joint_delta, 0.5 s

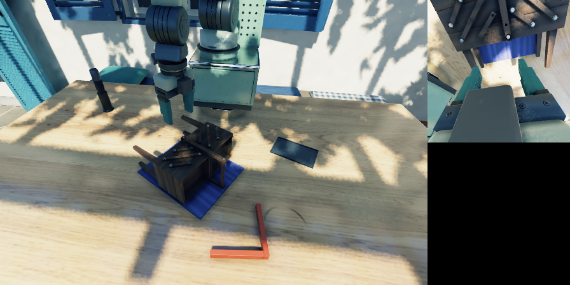R joints 13 26 1 132 -3 22 -68, 343 -102 180, 0 -1 -100, 85 -52 0, 70. Camera 816 61 502, -74 -9 -66, -14 99 1

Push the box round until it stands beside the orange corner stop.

R434558505466500474550506
